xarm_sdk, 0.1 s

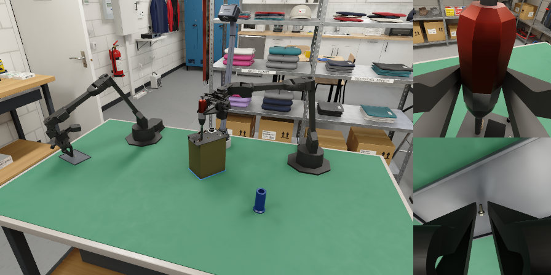R 378 -715 783, -25 19 -95, -62 -79 1, 11. L 321 -16 1082, 88 -39 -28, -40 -92 2, 33. Camera 1341 318 1507, -85 -26 -45, -29 96 0
right.set_servo_cartesian([378.0, -715.4, 783.0, 179.5, 18.2, -38.2])
right.set_gripper_position(138)
left.set_servo_cartesian([320.7, -15.7, 1081.9, 176.0, -73.6, -19.9])
left.set_gripper_position(421)

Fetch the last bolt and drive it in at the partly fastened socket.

right.set_servo_cartesian([377.0, -713.6, 784.2, 179.5, 9.2, -38.4])
right.set_gripper_position(139)
left.set_gripper_position(289)
